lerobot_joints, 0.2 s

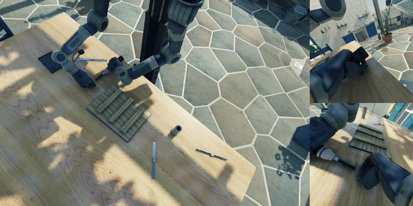R joints 8 22 -16 55 47 -87 -78, 404 -73 -4, -32 6 -95, 11 99 2, 0, tips 18 40 106, 19 52 108, 7 45 63, -10 43 56, -22 41 51. L joints 11 -6 -35 70 64 -78 -94, 190 -81 -7, -35 -38 -86, 11 89 -44, 0, tips 36 -63 103, 20 -36 70, 6 -34 70, -9 -30 65, -21 -29 64. Torso joints 660. Base. Camera 665 458 907, -42 -15 -89, -63 76 17
{"right_j1.pos": 7.9, "right_j2.pos": 22.5, "right_j3.pos": -15.9, "right_j4.pos": 54.8, "right_j5.pos": 47.3, "right_j6.pos": -87.1, "right_j7.pos": -78.2, "right_grip.pos": 0, "right_thumb_x.pos": 17.9, "right_thumb_y.pos": 39.6, "right_thumb_z.pos": 105.9, "right_index_x.pos": 19.1, "right_index_y.pos": 51.9, "right_index_z.pos": 107.8, "right_middle_x.pos": 6.8, "right_middle_y.pos": 45.1, "right_middle_z.pos": 62.6, "right_ring_x.pos": -10.4, "right_ring_y.pos": 42.9, "right_ring_z.pos": 56.3, "right_little_x.pos": -22.1, "right_little_y.pos": 41.4, "right_little_z.pos": 51.2, "left_j1.pos": 11.3, "left_j2.pos": -6.1, "left_j3.pos": -34.5, "left_j4.pos": 70.4, "left_j5.pos": 64.3, "left_j6.pos": -77.7, "left_j7.pos": -94.4, "left_grip.pos": 0, "left_thumb_x.pos": 36.0, "left_thumb_y.pos": -63.3, "left_thumb_z.pos": 102.9, "left_index_x.pos": 19.8, "left_index_y.pos": -35.7, "left_index_z.pos": 70.1, "left_middle_x.pos": 5.5, "left_middle_y.pos": -33.9, "left_middle_z.pos": 70.0, "left_ring_x.pos": -9.0, "left_ring_y.pos": -30.2, "left_ring_z.pos": 65.4, "left_little_x.pos": -21.4, "left_little_y.pos": -29.1, "left_little_z.pos": 63.6, "t1.pos": 659.9, "forward.pos": 0.0, "left.pos": 0.0, "turn_left.pos": 0.0}

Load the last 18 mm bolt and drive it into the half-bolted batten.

{"right_j1.pos": 7.8, "right_j2.pos": 22.6, "right_j3.pos": -15.9, "right_j4.pos": 54.2, "right_j5.pos": 47.4, "right_j6.pos": -86.9, "right_j7.pos": -78.4, "right_grip.pos": 0, "right_thumb_x.pos": 18.7, "right_thumb_y.pos": 46.8, "right_thumb_z.pos": 102.3, "right_index_x.pos": 21.1, "right_index_y.pos": 43.9, "right_index_z.pos": 103.0, "right_middle_x.pos": 6.8, "right_middle_y.pos": 45.3, "right_middle_z.pos": 63.3, "right_ring_x.pos": -10.6, "right_ring_y.pos": 43.1, "right_ring_z.pos": 56.1, "right_little_x.pos": -21.5, "right_little_y.pos": 41.4, "right_little_z.pos": 51.8, "left_j1.pos": 11.2, "left_j2.pos": -5.7, "left_j3.pos": -34.6, "left_j4.pos": 69.6, "left_j5.pos": 64.5, "left_j6.pos": -77.1, "left_j7.pos": -94.7, "left_grip.pos": 0, "left_thumb_x.pos": 34.7, "left_thumb_y.pos": -65.5, "left_thumb_z.pos": 101.9, "left_index_x.pos": 21.4, "left_index_y.pos": -43.7, "left_index_z.pos": 56.3, "left_middle_x.pos": 5.0, "left_middle_y.pos": -44.0, "left_middle_z.pos": 59.2, "left_ring_x.pos": -10.0, "left_ring_y.pos": -41.2, "left_ring_z.pos": 54.6, "left_little_x.pos": -21.9, "left_little_y.pos": -41.1, "left_little_z.pos": 46.0, "t1.pos": 659.7, "forward.pos": 0.0, "left.pos": 0.1, "turn_left.pos": 0.0}
